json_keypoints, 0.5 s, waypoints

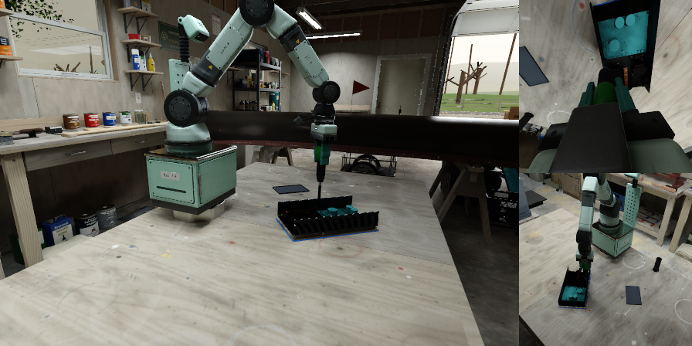R 412 155 210, 0 0 -100, 63 -77 0, 36. Camera 613 -800 418, -40 88 -26, 91 42 1
{"arm": {"points": [411.8, 155.8, 329.6, 393.9, 177.1, 209.5, 429.6, 133.5, 209.7]}}

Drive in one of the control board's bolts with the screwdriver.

{"arm": {"points": [410.5, 153.8, 324.7, 404.0, 161.3, 204.6, 417.2, 145.1, 204.7]}}
